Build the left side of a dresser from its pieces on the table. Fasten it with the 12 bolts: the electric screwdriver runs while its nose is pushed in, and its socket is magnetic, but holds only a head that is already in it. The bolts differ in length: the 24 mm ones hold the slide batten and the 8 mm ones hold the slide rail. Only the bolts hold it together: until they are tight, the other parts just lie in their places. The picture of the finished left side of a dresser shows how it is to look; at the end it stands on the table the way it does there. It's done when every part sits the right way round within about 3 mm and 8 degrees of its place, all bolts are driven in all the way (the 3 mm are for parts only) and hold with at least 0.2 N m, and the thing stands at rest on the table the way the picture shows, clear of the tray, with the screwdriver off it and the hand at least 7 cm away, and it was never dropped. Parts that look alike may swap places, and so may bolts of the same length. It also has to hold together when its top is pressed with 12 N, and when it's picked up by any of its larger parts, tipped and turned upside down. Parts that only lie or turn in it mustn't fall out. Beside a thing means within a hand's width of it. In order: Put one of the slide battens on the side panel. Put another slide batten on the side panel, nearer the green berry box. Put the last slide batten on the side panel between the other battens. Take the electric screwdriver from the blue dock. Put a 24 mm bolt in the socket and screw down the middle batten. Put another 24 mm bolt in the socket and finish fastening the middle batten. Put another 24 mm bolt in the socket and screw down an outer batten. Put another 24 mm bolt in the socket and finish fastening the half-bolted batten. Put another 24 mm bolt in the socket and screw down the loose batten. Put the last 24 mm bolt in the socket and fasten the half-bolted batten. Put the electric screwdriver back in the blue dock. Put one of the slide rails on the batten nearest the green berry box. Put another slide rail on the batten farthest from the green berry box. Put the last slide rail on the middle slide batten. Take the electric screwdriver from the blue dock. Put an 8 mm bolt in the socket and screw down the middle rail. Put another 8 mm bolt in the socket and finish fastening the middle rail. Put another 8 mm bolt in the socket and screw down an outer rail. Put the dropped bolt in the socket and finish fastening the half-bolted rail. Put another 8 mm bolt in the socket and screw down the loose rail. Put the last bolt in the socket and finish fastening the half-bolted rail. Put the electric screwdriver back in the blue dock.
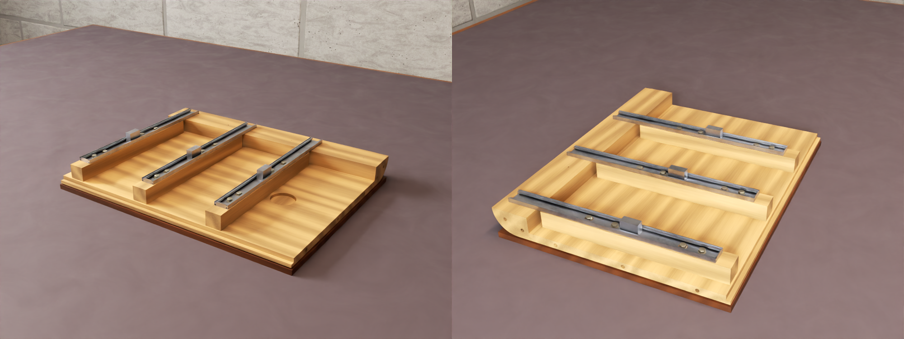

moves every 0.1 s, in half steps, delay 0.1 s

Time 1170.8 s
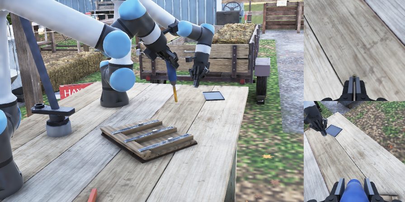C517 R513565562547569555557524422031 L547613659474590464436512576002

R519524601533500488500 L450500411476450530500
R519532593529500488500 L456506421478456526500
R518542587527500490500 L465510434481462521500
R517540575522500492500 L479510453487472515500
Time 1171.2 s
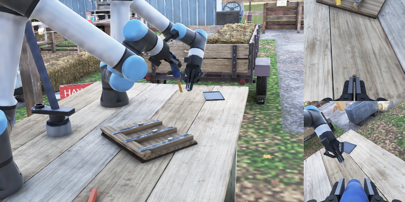C517 R518569583552551568560535428031 L536612640473577442412505547002

R516536557516500495500 L488508473493484509500
R513528539510500495500 L493506486496492504500
R510522523 L498504494
R505512512 L500502498
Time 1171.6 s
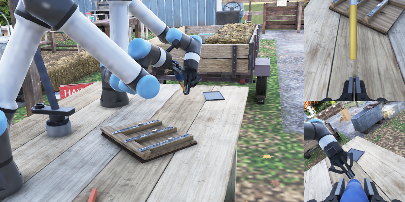C517 R521577597554540574561541432031 L533614633476571434406500534002

L502502498
hold
R500500500502500500500
hold
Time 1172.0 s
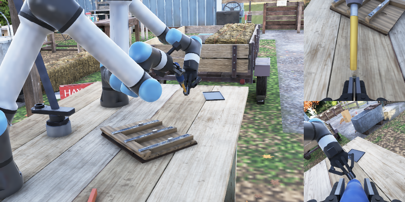C517 R522579598555540574561541432031 L533614633476571433406500533002

hold
L500498500
hold
hold
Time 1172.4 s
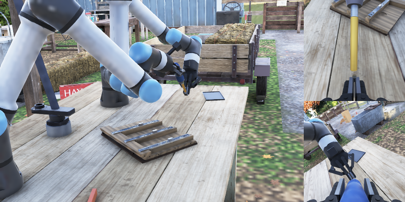C517 R522579598555539574561541433031 L533614632476571433406500533002

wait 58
R498500502
R498502504
R500504504
R502504504
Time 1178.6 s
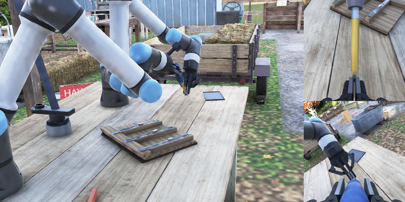C517 R522579599555539574561541433031 L533614632476571433406500533002

R500502504
R500502502
R500502502
hold
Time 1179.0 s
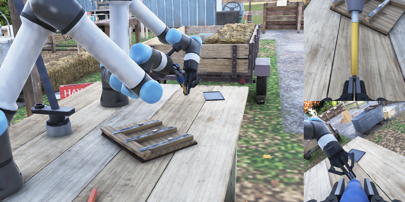C517 R522580599555539574561541433031 L533614632476571433406500533002

R498500502
R498502502
R500502502
R502502504
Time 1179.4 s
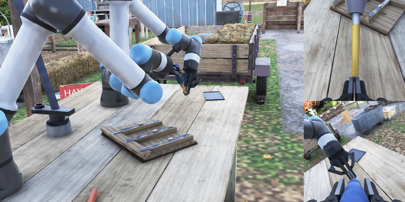C517 R522581600555539574561541433031 L533614633476571433406500533002

R502504504
R502506506
R502506506
R502504506
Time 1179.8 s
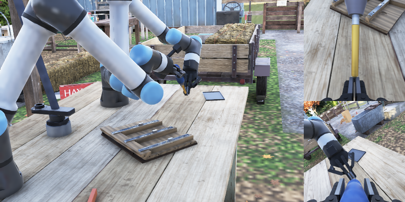C517 R522581600554539574561542433031 L533614633477571434406500533002

R502506506
R503506508
R503506508
R502506506
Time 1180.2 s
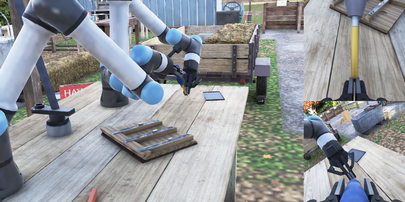C517 R523582601555539574561541432031 L533614633476571434406500534002

hold
hold
hold
hold
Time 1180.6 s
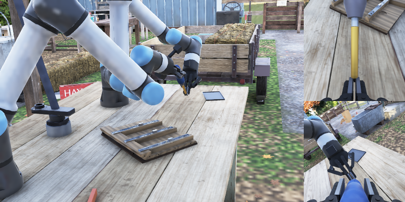C517 R523582601555539574561542433031 L533614633477571434406500533003

R500502502
R498500500
R498498498
R500498498
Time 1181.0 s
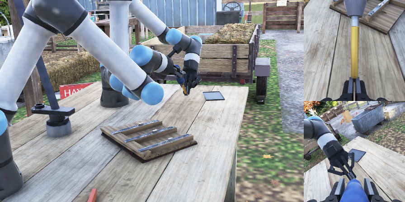C517 R523581601555539574561542433031 L533614633476571434406500534002

hold
hold
hold
hold
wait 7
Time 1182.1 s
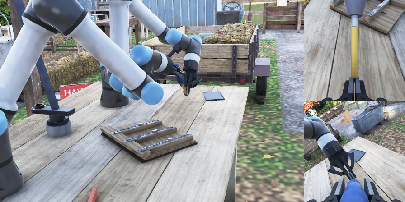C517 R523581600555539574561542433031 L533614633476571434406500533002

hold
hold
hold
hold
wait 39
